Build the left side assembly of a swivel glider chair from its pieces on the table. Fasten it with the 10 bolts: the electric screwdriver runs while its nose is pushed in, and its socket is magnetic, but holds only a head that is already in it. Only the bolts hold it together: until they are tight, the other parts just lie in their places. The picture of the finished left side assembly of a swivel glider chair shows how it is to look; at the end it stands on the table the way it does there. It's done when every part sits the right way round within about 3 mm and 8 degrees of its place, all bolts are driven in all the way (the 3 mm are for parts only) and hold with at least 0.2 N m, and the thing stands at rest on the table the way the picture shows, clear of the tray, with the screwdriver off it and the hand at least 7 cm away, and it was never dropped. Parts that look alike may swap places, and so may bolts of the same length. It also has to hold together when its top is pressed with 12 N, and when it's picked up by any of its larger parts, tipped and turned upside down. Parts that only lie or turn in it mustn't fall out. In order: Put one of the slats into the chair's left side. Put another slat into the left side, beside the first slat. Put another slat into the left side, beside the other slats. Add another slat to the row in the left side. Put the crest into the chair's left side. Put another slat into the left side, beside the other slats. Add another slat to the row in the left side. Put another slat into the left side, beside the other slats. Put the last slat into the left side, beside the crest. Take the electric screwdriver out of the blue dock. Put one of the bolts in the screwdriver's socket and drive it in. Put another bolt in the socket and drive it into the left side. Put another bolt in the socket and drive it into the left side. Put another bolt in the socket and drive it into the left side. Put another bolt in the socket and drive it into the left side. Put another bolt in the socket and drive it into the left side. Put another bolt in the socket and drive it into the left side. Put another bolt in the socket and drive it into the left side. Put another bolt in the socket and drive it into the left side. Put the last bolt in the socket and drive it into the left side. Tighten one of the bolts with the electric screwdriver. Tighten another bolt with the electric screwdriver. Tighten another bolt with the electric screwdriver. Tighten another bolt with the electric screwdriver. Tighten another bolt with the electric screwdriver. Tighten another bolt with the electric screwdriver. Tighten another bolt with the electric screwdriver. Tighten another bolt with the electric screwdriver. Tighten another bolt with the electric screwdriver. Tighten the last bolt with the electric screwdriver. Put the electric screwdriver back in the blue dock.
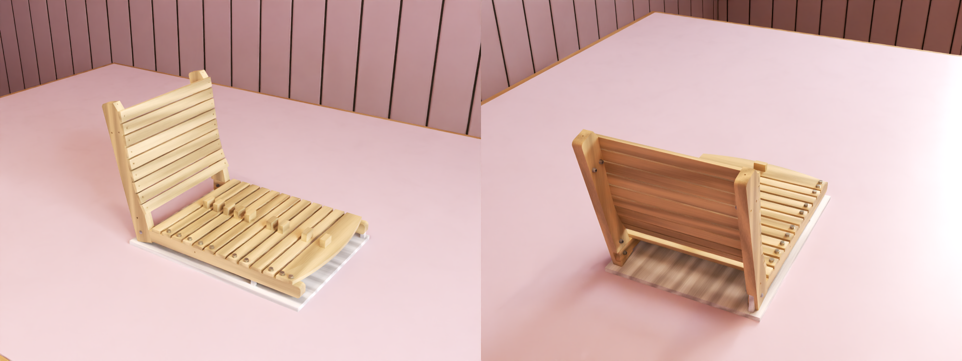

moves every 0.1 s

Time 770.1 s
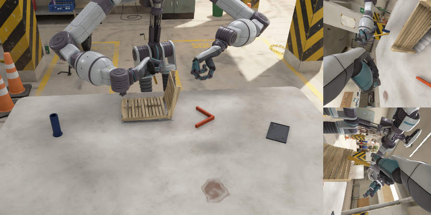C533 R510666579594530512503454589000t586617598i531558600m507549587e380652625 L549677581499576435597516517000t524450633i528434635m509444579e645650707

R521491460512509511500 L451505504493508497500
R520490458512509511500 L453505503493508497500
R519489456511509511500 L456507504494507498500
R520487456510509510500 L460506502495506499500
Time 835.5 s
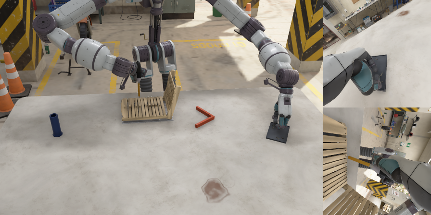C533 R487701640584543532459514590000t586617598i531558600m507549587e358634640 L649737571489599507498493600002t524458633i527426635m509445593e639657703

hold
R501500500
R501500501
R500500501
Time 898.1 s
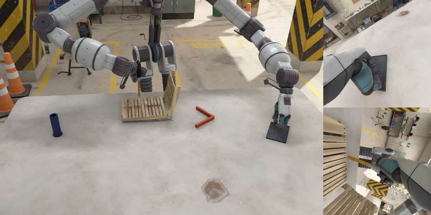C533 R487700640584543532459514590000t586617598i531558600m507549587e357633640 L649737571490599507498493600002t524458633i527426635m509445593e639657703

hold
hold
hold
hold
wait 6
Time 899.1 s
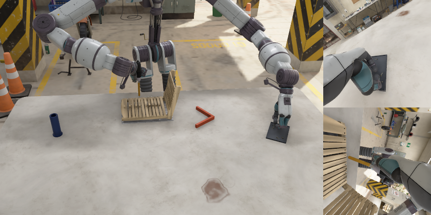C533 R487700640584543532459514590000t586617598i531558600m507549587e357633640 L649737571489599507498493600002t524458633i527426635m509445593e639657703

hold
hold
hold
hold
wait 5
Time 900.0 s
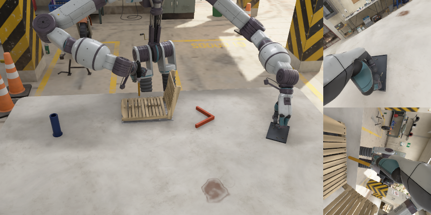C533 R487700640584543532459514590000t586617598i531558600m507549587e357633640 L649737571489599507498493600002t524458633i527426635m509445593e639657703

hold
hold
hold
hold
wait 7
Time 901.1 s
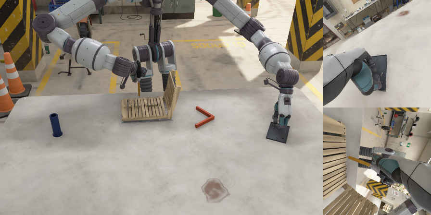C533 R487700640584543532459514590000t586617598i531558600m507549587e357633640 L649737571489599507498493600002t524458633i527426635m509445593e639657703

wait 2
R499498500
R499493500
R500489500
R500487499
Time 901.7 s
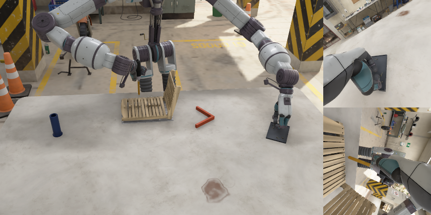C533 R487698640584543532459513590000t586617598i531558600m507549587e357632640 L649737571489599507498493600002t524458633i527426635m509445593e639657703

R500488499
R500488500
R500490501
R499494500
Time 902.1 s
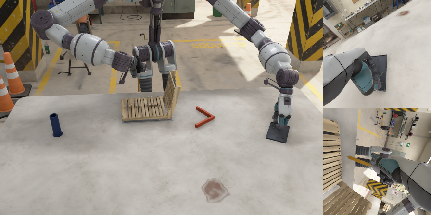C533 R487693640584543532459514590000t586617598i531558600m507549587e356629639 L649737571489599507498493600002t524458633i527426635m509445593e639657703

R499498500
hold
hold
hold
hold
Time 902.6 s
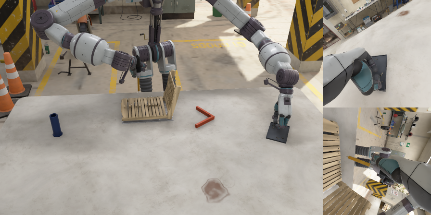C533 R487692640584543532459514590000t586617598i531558600m507549587e356628639 L649737571489599507498493600002t524458633i527426635m509445593e639657703

hold
hold
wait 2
R500501500
R500503500
